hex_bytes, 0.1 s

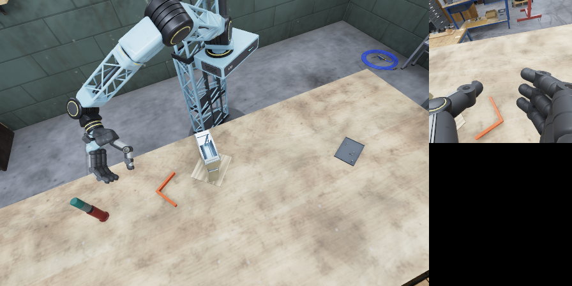R -429 676 362, 46 52 -72, -89 25 -39, 63, tips 0 -44 175, 30 43 178, 0 43 178, -30 43 178. Base. Camera 970, -8 82 56, 100 10 0

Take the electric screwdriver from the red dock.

79A9107C27868EA7E39318008008008007F17FF800800800800800800800800800
